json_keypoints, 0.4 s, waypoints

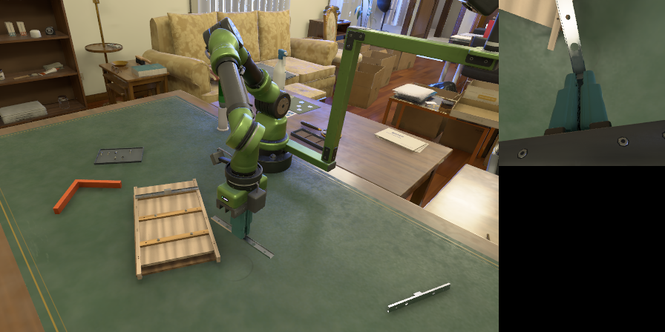R 381 278 868, 0 0 -100, -100 -10 0, 7. Camera 721 629 1331, -60 -60 -53, -73 69 5
{"arm": {"points": [381.6, 278.3, 988.0, 394.4, 279.4, 868.0, 367.9, 276.9, 868.1]}}

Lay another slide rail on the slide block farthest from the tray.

{"arm": {"points": [424.3, 224.0, 990.6, 433.0, 229.0, 870.6, 415.8, 218.8, 870.6]}}
